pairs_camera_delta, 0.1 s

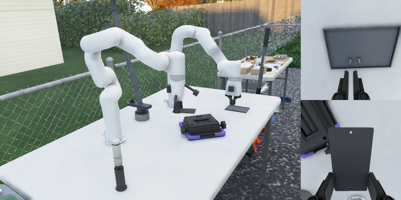R 146 37 1306, 6 95 32, -29 32 -90, 61. L 572 13 1739, 2 97 26, 79 14 -59, 8. Camera 677, -7 -94 -32

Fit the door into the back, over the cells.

R: position x=+46 y=+9 z=+38 rotation rx=-0.2 ry=-7.4 rz=-3.2 grip=-9 | L: position x=+0 y=+0 z=+0 rotation rx=+0.0 ry=+0.0 rz=+0.0 grip=+1
